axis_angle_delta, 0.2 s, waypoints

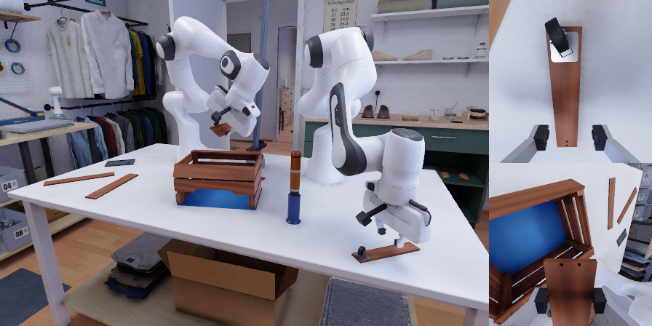R 417 28 279, -5 -57 -82, -7 -82 57, 49. L 582 610 47, 0 -1 -100, -78 -63 1, 50. Camera 1372 523 468, -88 -38 -29, -39 92 -1

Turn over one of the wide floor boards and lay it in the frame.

right position: -0.4 2.2 -1.9; rotation: 0.32 0.05 0.95 30.4; gripper: 3.9
left position: 0.1 0.0 0.0; rotation: 0.61 -0.76 0.22 0.4
